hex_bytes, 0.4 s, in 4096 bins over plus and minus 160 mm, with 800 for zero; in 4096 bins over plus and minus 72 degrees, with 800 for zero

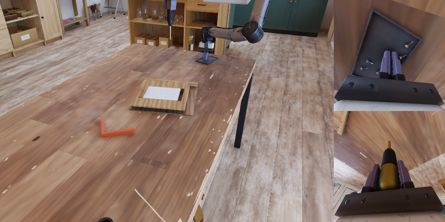R 20 275 1623, 0 100 -1, -61 1 80, 36. L 263 632 1782, -6 99 -15, -94 0 35, 3. Base. Camera 650, 0 51 86, 100 0 0

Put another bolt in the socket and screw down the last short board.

800800800800800800FF187583A7028087A37BDF17800800800
